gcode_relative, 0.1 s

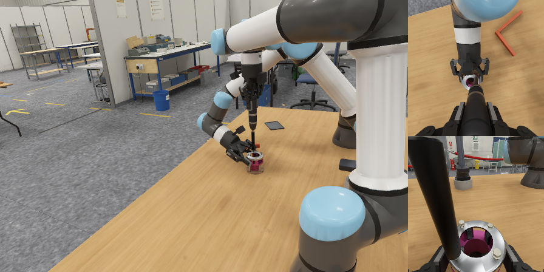R 391 -21 51, -89 21 -41, 23 97 0, 68. L 397 -42 278, 0 0 -100, -26 -97 0, 31. Camera 34 938 586, 48 -79 -38, -87 -49 -8

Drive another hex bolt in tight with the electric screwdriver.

T1 G91 G1 X0.0 Y0.0 Z0.0 A0.0 B0.0 C0.0 S57.7
T2 G91 G1 X-0.4 Y0.0 Z-0.2 A0.0 B0.0 C0.0 S1.0
